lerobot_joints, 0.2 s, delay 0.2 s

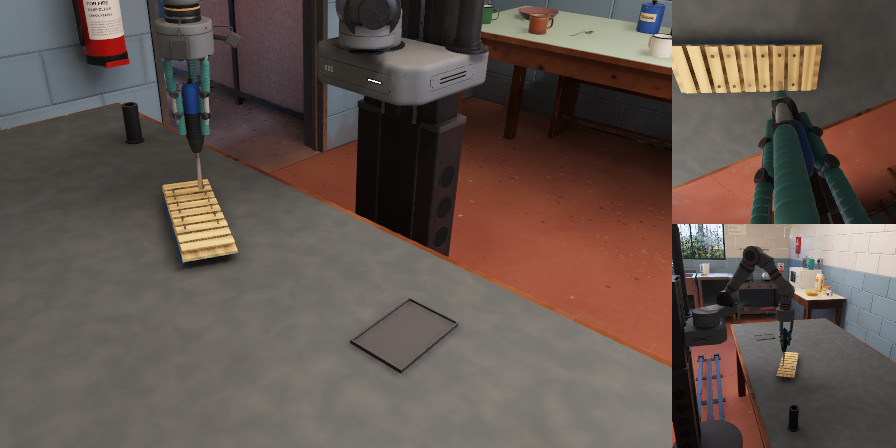R joints -40 73 27 113 -12 46 -64, 463 -87 184, 0 0 -100, 31 -95 0, 34. Torso joints 779. Base. Camera 1081 915 612, -62 -61 -49, -71 71 1
{"j1.pos": -39.6, "j2.pos": 73.3, "j3.pos": 27.1, "j4.pos": 113.2, "j5.pos": -11.9, "j6.pos": 46.1, "j7.pos": -64.0, "grip.pos": 27, "t1.pos": 779.1, "forward.pos": 0.0, "left.pos": 0.0, "turn_left.pos": 0.0}

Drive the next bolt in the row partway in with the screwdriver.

{"j1.pos": -39.2, "j2.pos": 72.8, "j3.pos": 26.5, "j4.pos": 114.1, "j5.pos": -11.8, "j6.pos": 45.8, "j7.pos": -69.6, "grip.pos": 16, "t1.pos": 779.2, "forward.pos": 0.0, "left.pos": 0.0, "turn_left.pos": 0.0}
